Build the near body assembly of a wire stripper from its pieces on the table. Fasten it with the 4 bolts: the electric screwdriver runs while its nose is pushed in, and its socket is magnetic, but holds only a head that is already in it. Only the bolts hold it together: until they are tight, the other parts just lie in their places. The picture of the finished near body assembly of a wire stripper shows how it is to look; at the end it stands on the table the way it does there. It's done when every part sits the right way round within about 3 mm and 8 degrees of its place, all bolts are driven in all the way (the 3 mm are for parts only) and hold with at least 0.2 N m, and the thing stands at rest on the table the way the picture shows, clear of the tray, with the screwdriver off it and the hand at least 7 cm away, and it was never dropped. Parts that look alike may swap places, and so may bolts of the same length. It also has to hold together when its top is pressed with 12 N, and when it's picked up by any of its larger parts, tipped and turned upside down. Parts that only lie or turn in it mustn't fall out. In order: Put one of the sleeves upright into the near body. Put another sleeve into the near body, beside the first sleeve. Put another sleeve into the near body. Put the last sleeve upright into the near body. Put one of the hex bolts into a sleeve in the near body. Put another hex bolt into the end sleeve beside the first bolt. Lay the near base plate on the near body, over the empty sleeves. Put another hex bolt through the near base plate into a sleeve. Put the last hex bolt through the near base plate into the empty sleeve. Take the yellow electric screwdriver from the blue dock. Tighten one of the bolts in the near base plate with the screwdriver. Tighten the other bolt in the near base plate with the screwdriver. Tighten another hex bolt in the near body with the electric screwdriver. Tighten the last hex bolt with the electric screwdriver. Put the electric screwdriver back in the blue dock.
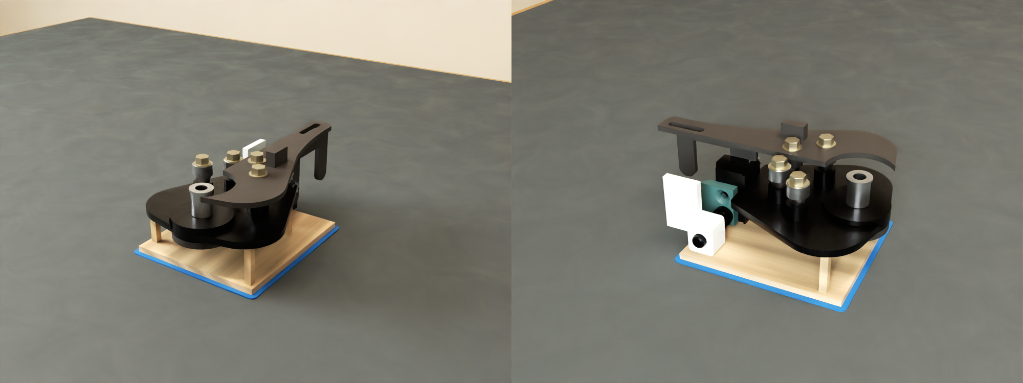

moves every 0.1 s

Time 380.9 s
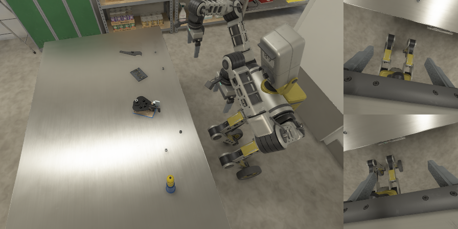C556 R525663458500600500478500597110e577635500 L550667376500600500477500597110e579645319

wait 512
R500499500 L500499500
R500495500e500495500 L500495500
R500487500e500487500 L500487500e500487500
R500479500e500478500 L500479500e500478500
R500474500e500473501 L500474500e500473499
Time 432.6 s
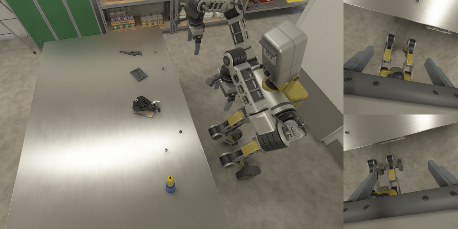C556 R525658458500600500478500597110e577630499 L550662376500600500478500597110e579640319

R500472500e500471501 L500472500e499471499
R500472500e499470502 L500473500e498471499
R500476500e499473503 L500476500e498474498
R500483500e499478504 L500482500e497480497
R500491500 L500491500
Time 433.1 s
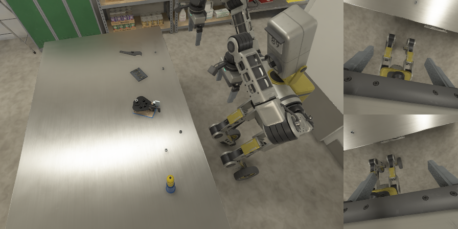C556 R525644458500600500478500597110e577617499 L550648376500600500478500597110e579627319

hold
hold
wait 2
R500500500
hold
R501500501 L500500501 B500500495
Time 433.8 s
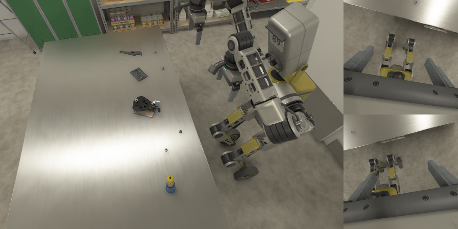C556 R525644458500600500478500597110e577616499 L550648376500600500477500597110e579627319

R502500505500501500500 L499500504500501500500 B500500487
R505500510500503500500 L497500508500503500500 B500500477
R507500513500504500500 L496500511500504500500 B500500468
R508500514500504500500 L497500511500504500500 B500500460
R508500514500504500500 L497500511500504500500 B500500453
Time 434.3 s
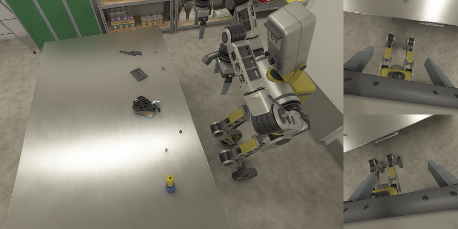C556 R533644472500600500492500600110e589618507 L546648387500600500492500600110e570627328

R508500513500504500500 L497500511500503500500 B500500445
R509500511500503500500 L498500511500503500500 B500500438
R509499510500503500500 L499500510500503500500 B500500433
R509499509500503500500 L500500509500503500500 B500500428
R508500507500503500500 L500500507500503500500 B500500424
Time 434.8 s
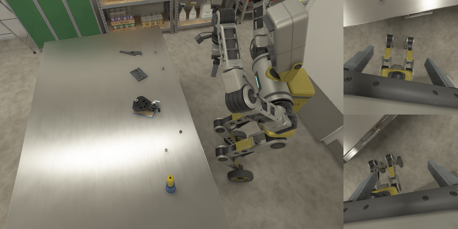C556 R556644498500600500521500598110e618621517 L544648412500600500520500598110e553626349

R508500506 L501500507500503501500 B500500420
R507500504500502500500 L501500506 B500500418
R505500503 L501499504500501500500 B500500416
R503499501 L501499502 B500500416
L501500501500501500500e500497499 B500500417
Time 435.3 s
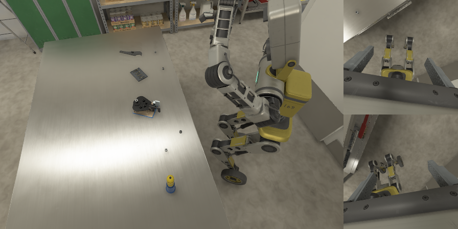C556 R590644517499600500552501585110e655622516 L551648440500600500552500586110e540626377

B500500419
R498500500 L499500498 B500500422
R496501500 L498500497500499500500 B500500425
R494500499500499499500 L498500496500498500500 B500500430
R493499498500498500500 L497500496500498500500 B500500435
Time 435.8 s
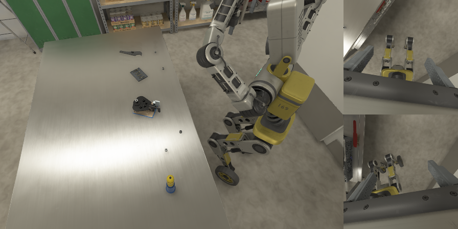C556 R622644523500600500574500568110e684621505 L563648460500600500573500568110e534625403

R491499499500497500500 L496500495500498500500 B500500442
R489500500500497500500 L494500494500497500500 B500500448
R488500500500497500500 L494500493500497500500 B500500456
R487500500500497500500 L493500493500497500500 B500500464
R485500500500497500500 L492500492500496500500 B500500473
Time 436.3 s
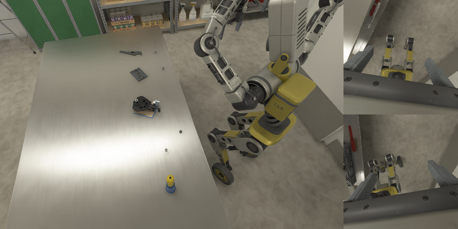C556 R637644523500600500582501558110e696619494 L571648469499600500582501557110e532626417

R484500500500496500500 L491500492500496499500 B500500481
R483500501500496500500 L491500492500496500500 B500500490
R484500501500496500500 L492500492500496500500 B503500497
R486500501500497500500 L493500492500497500500 B512500501
R489500501500498500500 L494500495500498500500 B524500501
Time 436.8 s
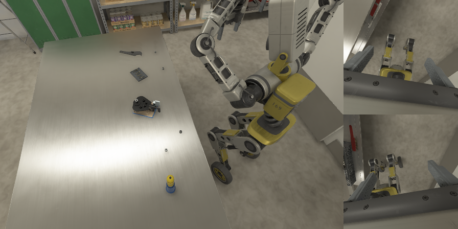C556 R632643524500600500580501560110e692616495 L568648468500600500580500560110e528627418

R493501502 L496501499 B536500500
R498501502500499500500 B547500499
B555500499
B561500500
R499501500 B564500500
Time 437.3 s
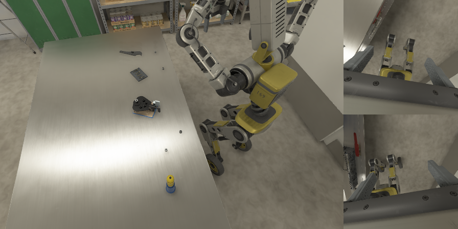C556 R615644545500600500579500561110e675616515 L551648487500600500579500561110e512627437

B566500500
B566500499
B563500499
B557500500
B549500500
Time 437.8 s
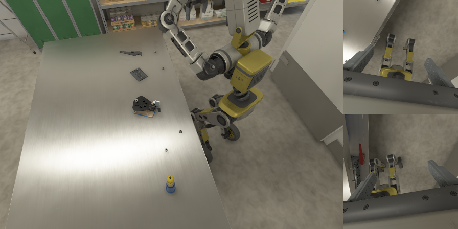C556 R594644572500600500579500561110e654616541 L530648514500600500579500561110e491627464

B540500500
B529500500
B517500500
B506500501
R500499499 L500499498500499500500 B500500505
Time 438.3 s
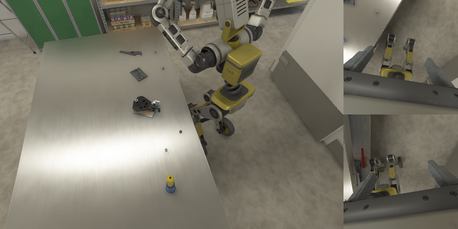C556 R586644582500600500579500561110e646616552 L522648525500600500579500561110e482627475

R496499499500499500500 L498499497500498500500 B499500512
R490500500500498500500 L495500495500497500500 B500500519
R487500500500497500500 L493501493500497500500 B501500527
R486500499500496500500 L493500492500497500500e495498489 B501500535
R486500499500496500500 L493499492500497500500 B500500542
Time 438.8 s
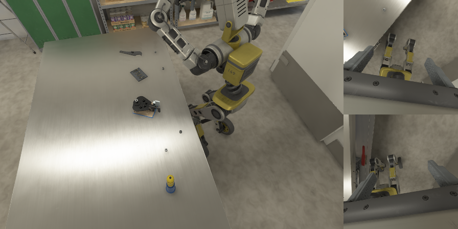C556 R572644582500600500571501570110e635614557 L515648517500600500571500571110e481627464

R486500498500497500500 L494500492500497500500 B500500548
R487500498501497500500 L495500492500497500500 B500500555
R488500498501497500500 L495500492500497500500 B500500561
R488500497500497500500 L496500492500497500500 B500500566
R490500496500497500500 L497500492500497500500 B500500570
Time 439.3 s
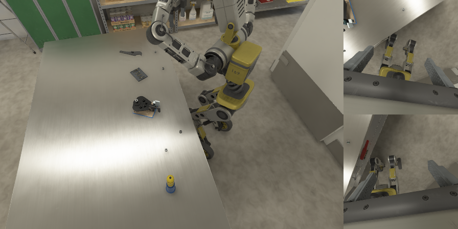C556 R545644576500600500552500585110e609613565 L505648499500600500553500585110e482627437

R491500496500498500500 L498500494500497500500e500498491 B500500574
R493500496500498500500 L498500494500498500500 B500500578
R494500496e494502501 L499499494500498500500 B500500581
R494500496500498500500 L499499495 B500500583
R496500497e495504502 L500500496500499500500 B500500584
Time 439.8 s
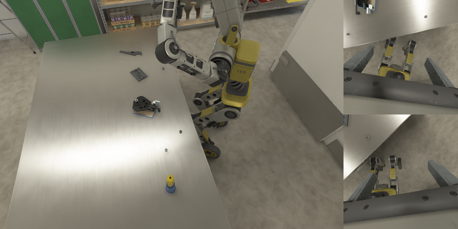C556 R509644555500600500519500598110e575613567 L498648469500600500519500598110e495627406

R498500498 B500500585
R498500499 L500500498 B500500586
B500500585
R500500499 L500500500 B500500583
R502500501 B500500581
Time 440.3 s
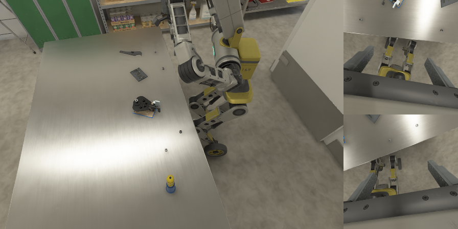C556 R484644526500600500487500599110e543613559 L502648442500600500487500599110e518627381

R502500503 L500500503 B500500579
R502500504 L499500503500501500500 B500500576
R502500505500501500500 L498500504 B500500572
R503500506500502500500e507498504 L498500504500502500500 B500500567
R503500508500502500500 L497500505500502500500 B500500561
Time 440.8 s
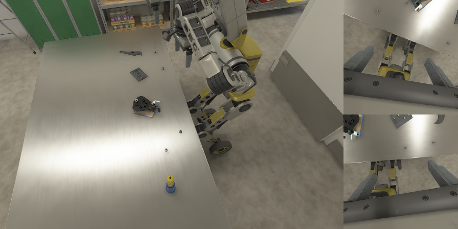C556 R472644499500600500462500592110e521613546 L510648422500600500462500592110e543627367

R503500509499502500500 L497500506500502500500 B500500556
R502500510499503500500 L496500507500502500500 B500500550
R502500511500503500500 L496500507500503500500 B500500544
R502500512500503500500 L495500507500503500500 B500500536
R502500513500503500500 L494500507500503500500 B500500529
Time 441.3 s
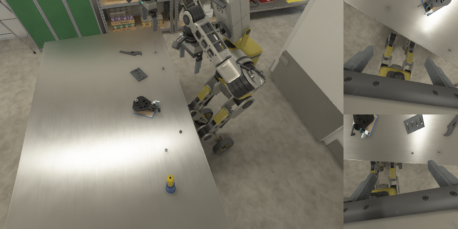C556 R469644484500600500450500587110e509614538 L517648413500600500450500587110e558626364

R502500513500503500500 L494500508500503500500 B500500522
R502500513500503500500 L494500508500503500500 B500500515
R502500514500504500500 L494500508500504500500
R502500514500504500500 L493500509500504500500
R502500512500503500500 L494500507500503500500
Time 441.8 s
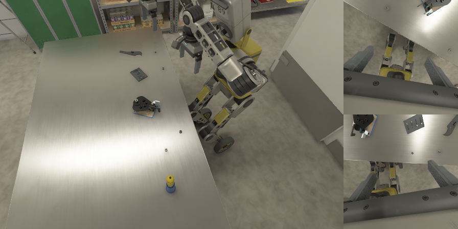C556 R469644486500600500452501588110e508616540 L516648414500600500452500588110e559626367

R502500507 L497500504
R501500503 L499500501
hold
hold
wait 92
L500502499500500499460
